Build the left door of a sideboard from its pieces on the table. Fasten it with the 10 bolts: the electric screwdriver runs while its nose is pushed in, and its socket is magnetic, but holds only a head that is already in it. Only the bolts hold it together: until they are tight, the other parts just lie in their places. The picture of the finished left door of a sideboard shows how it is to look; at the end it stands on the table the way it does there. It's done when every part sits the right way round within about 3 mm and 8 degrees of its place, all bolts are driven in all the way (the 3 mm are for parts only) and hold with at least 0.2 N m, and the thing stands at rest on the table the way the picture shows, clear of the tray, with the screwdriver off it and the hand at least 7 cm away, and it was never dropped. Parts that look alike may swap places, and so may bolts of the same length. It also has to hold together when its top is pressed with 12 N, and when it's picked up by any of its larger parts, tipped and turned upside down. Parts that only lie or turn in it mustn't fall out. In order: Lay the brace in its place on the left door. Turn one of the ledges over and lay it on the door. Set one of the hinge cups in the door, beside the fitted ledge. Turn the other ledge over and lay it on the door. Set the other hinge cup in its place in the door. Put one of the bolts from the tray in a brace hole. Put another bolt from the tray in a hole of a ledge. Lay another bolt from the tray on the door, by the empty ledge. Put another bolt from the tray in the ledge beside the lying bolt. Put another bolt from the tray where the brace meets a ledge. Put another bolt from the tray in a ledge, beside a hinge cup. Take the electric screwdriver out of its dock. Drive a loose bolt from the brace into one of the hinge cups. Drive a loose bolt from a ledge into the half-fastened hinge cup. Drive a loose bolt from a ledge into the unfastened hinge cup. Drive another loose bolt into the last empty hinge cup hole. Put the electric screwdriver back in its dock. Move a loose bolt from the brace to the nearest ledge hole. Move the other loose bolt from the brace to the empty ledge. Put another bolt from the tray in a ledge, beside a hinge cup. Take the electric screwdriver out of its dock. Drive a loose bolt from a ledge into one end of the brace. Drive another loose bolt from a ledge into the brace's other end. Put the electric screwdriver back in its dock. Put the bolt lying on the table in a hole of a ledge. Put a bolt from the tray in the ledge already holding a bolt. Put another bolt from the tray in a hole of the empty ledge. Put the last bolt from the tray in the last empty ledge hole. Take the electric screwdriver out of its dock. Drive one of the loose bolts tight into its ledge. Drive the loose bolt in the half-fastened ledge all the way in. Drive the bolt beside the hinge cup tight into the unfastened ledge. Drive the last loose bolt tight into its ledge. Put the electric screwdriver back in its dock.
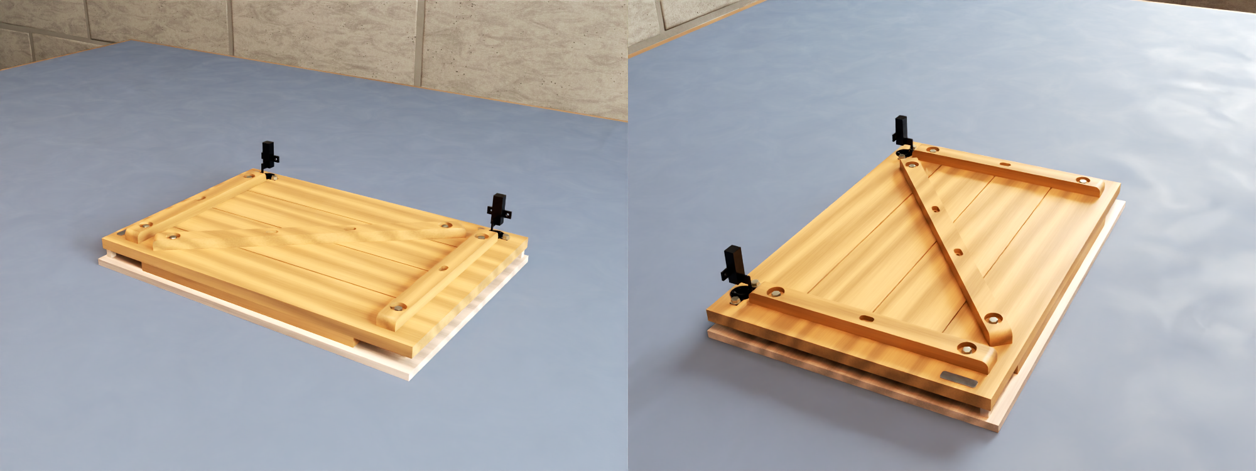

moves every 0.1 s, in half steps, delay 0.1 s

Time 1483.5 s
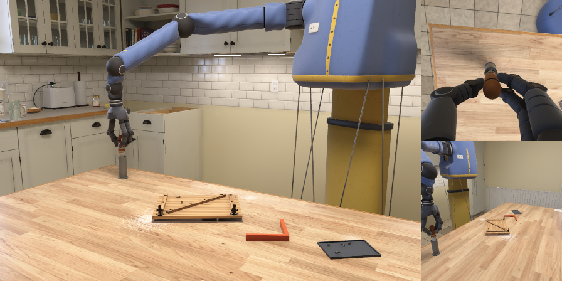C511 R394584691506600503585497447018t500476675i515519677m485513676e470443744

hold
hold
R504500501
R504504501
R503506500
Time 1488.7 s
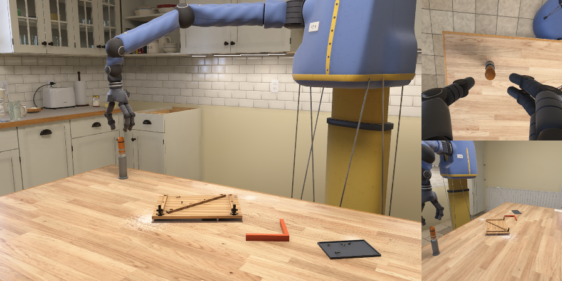C511 R394564691506600503585497447070t500453676i515546678m485545677e470431750

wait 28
Rt500500501m500501501
Rt500493503i500507502m500507502
Rt500481505i500517504m500521504
Rt500469502i500533502m500529502
Rt500467499i500533499m500537498
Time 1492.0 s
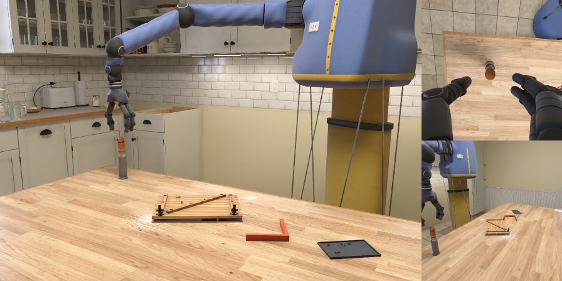C511 R394564691506600503585497447086t500445679i515553680m485553680e470431750

Rt500476497
Rt500487497i500515497
Rt500492497
Rt500495498
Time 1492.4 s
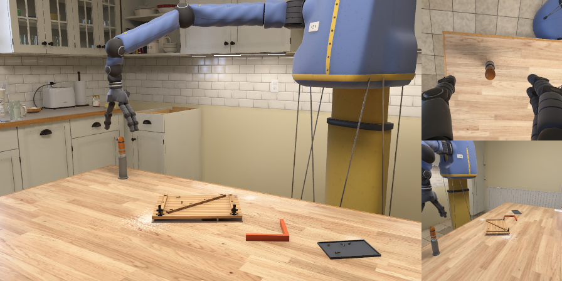C511 R394564691506600503585497447152t500412678i515586679m485589679e470431750

Rt500498499
hold
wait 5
R504490498t500506500i500494500m500495500
R504476498t500513500i500488500m500488500
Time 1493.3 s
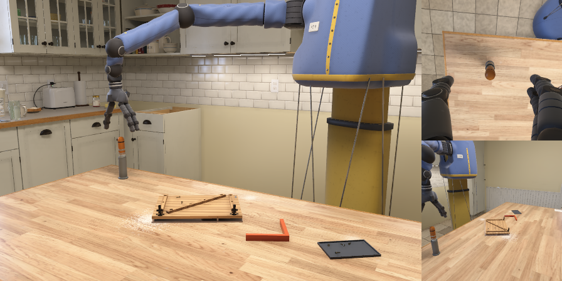C511 R394564691506600503585497447152t500408676i515591678m485590678e470431750

R508470491t500512500i500489500
R520486475t500510499i500489499m500490499
R535506458t500507500i500489500m500490500
R547522443t500506500i500489500m500489500
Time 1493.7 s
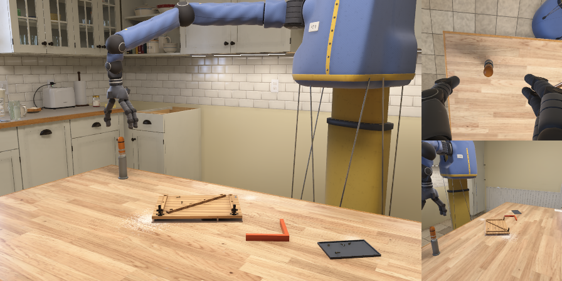C511 R396560689506600503585497447133t500422677i515577678m485577678e470429750

R553528433499500502500t500506500i500488500m500488500
R559536429t500506500i500489500m500489500e497524469
R559536429499500502500t500507500i500489500m500489500
R562534429t500508500i500488500m500488500
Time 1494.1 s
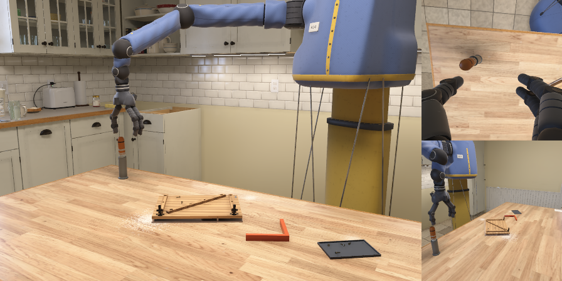C511 R407567675505600503585497447110t500430677i515563678m485563678e470432746

R560530431499500502500t500509500i500488500m500488500
R559534432t500509500i500488497m500488498
R559534432t500509500i500488490m500488491e501528454
R558534431499500502500t500509500i500487485m500488486
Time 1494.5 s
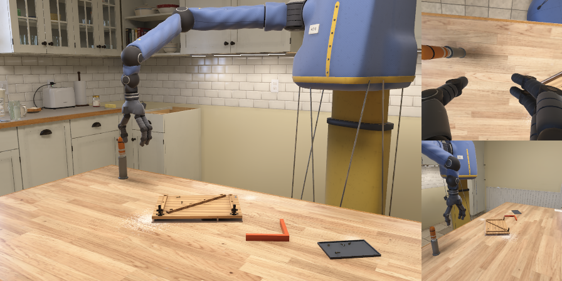C511 R418574661504600503585498447090t500438677i515550678m485551678e469438738

R559536429t500509500i500489486m500488485
R556534430497500500500t500511493i500490491m500489490
R556536432t500512488i500490496m500490495e506534445
R555536431499500502500t500512485i500491499m500491499
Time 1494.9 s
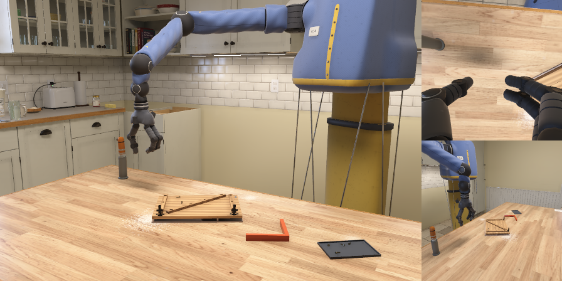C511 R431584644503600502585498447059t500451675i515533661m485533662e470444729

R554536425497500503500t500512488i500487500m500487500
R556540427t500509493i500490500
R556536429t500507497i500494499m500494499e516536437
R560538431499500502500t500505499i500497499m500497499
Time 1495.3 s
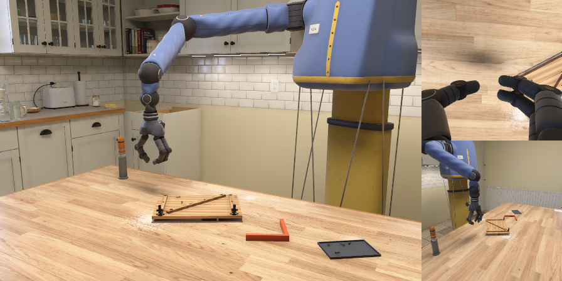C511 R443593628502600501585499447030t500467659i515520661m485520661e472450716

R562536429t500505500
R559536429t500507500i500499500m500499500
R553530427497500503500t500507500e523534431
R552532431t500506500
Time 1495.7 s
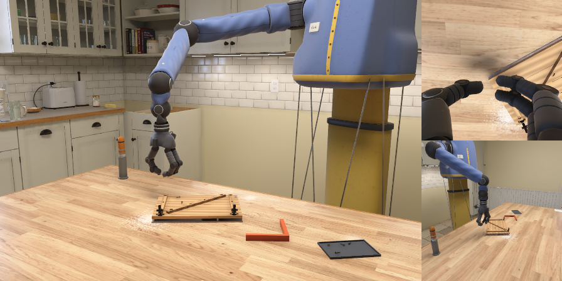C511 R455602612502600501585499447021t500474659i515517660m485517660e476458702

R546528442t500505500
R536522454t500501499i500498499m500498499
R523512469499500502500t500504497i500495498m500495498
R511502486t500508496i500492497m500492497
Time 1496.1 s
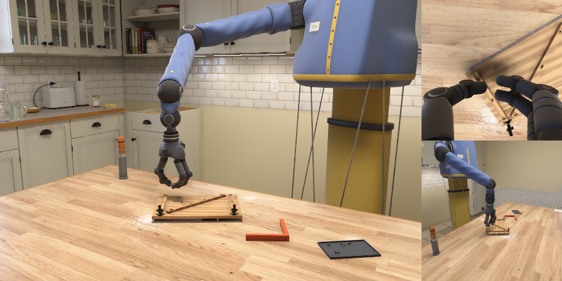C511 R465609599501600500584499446014t500480658i515517660m485517660e481464690

R505498497499500502500t500507497i500494498m500494498
Rt500499503i500504502m500504502
hold
Rt500496503
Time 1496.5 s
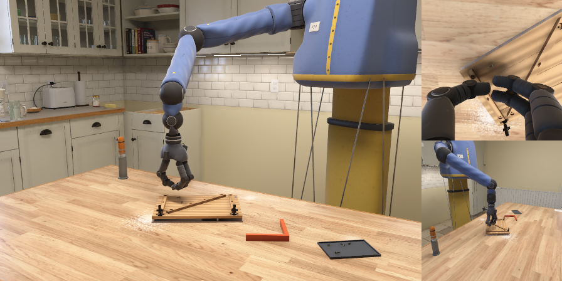C511 R466609597500600500584500446002t500486656i515511658m485511658e481465689

hold
hold
hold
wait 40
R504500501500496500500
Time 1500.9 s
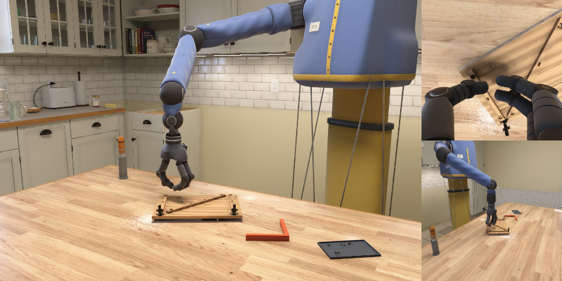C511 R466609597500600500584500446012t500482659i515516660m485516660e481465689

R507504504500488500500
R512508505500480500500
R515510507500476500500
R514510509502476501500e502498491
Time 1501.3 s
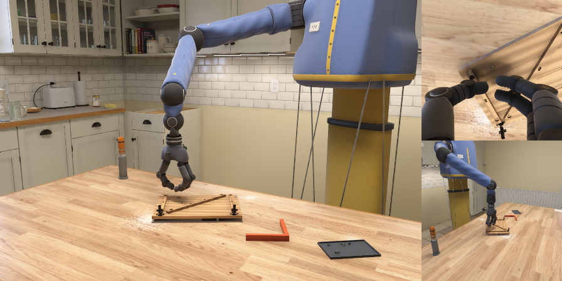C511 R466611598500600500588499452012t500482659i515516660m485516660e481465689

R511506506500480500500
R507502501500488500500
hold
hold
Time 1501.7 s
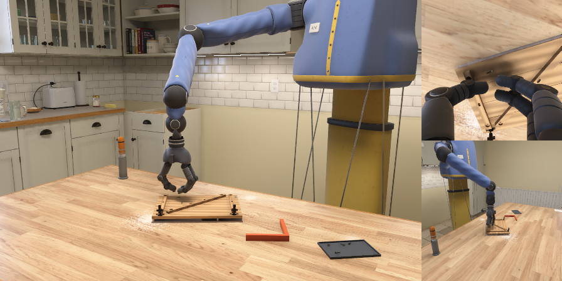C511 R468613599500600500594500467012t500482659i515516660m485516660e481464688

hold
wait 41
R503500503
R505508507
R507516511
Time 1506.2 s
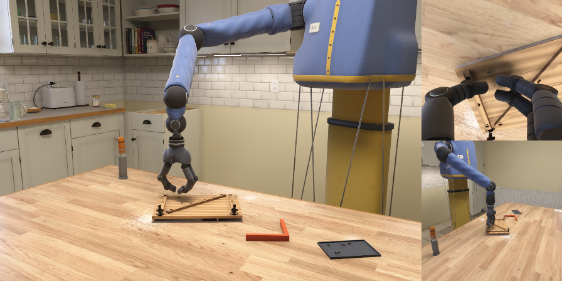C511 R468613599500600500594500467012t500482659i515516660m485516660e481464688

R505518512
R504516511
R505514507
R503510503
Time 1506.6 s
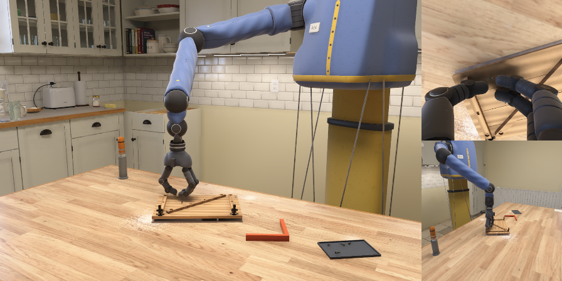C511 R469618602500600500594500467012t500482659i515516660m485516660e481467689

hold
hold
hold
hold
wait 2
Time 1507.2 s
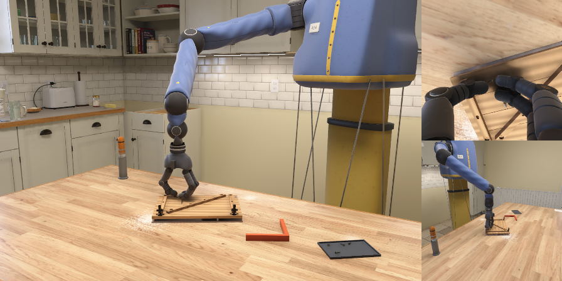C511 R469619602500600500594500467012t500482659i515516660m485516660e482468689

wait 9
R506498499
R506500499
hold
R503500500
R503500500
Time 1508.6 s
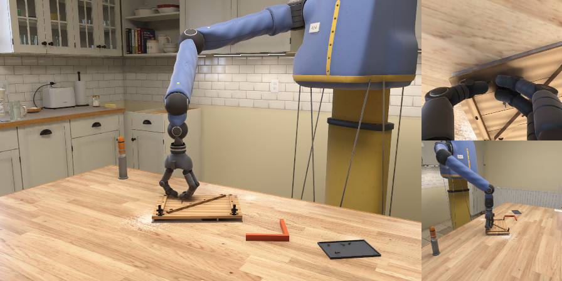C511 R470620602500600500594500467012t500482659i515516660m485516660e482468689

R503500500
R503496500
hold
hold
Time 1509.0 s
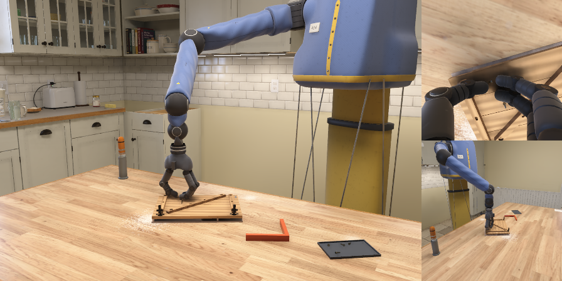C511 R470620602500600500594500467011t500482658i515516660m485516660e482468689

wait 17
Rt500504500i500497500m500497500
R502498501t500505500i500495500m500495500
Rt500505500i500495500m500495500
Rt500504500i500495500m500495500
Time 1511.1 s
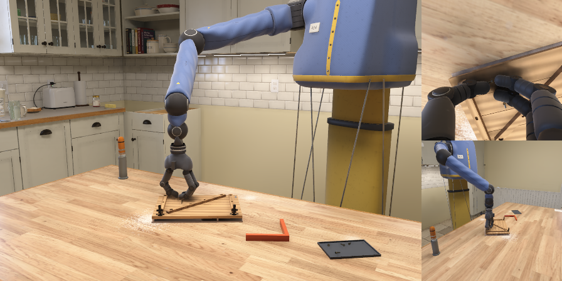C511 R469620602500600500594500467005t500486658i515513660m485513660e482468689

Rt500503500i500495500m500495500
Rt500503500i500495500m500495500
Rt500498500i500499499m500500499
Rt500499500i500499499m500500499
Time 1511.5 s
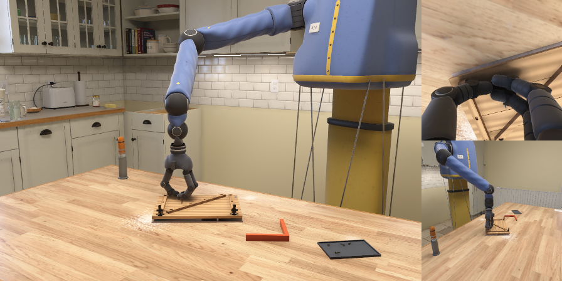C511 R470620602500600500594500467000t500490658i515509661m485508660e482468689

R503498500t500501499i500498498m500499499
Rt500504499i500497499m500497499
hold
Ri500497499
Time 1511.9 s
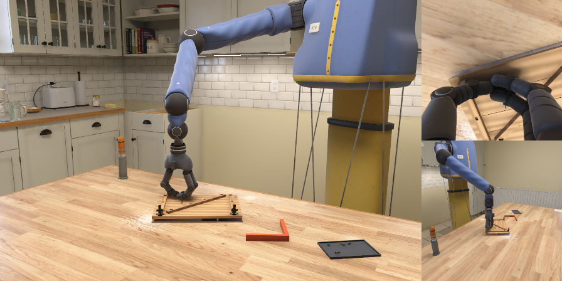C511 R470620602500600500594500467000t500490658i515509660m485507659e482468689

Ri500496498
hold
R503494500t500501499i500497498
R503488500
R503482500t500501500i500497499m500500501
